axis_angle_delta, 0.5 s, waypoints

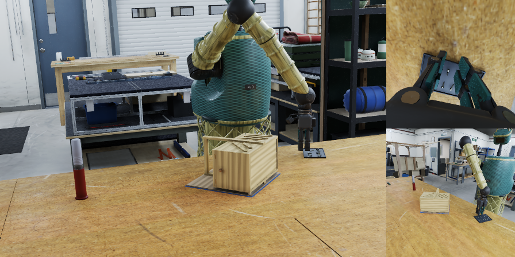R 544 119 42, 0 -2 -100, -91 41 -1, 27. Base. Camera 2424 -895 626, -94 25 -22, 26 96 -5

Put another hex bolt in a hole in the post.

position: -0.1 -0.1 -0.6; rotation: 0.04 0.05 1.00 0.5; gripper: 1.1
base: 0.0 0.0 0.0
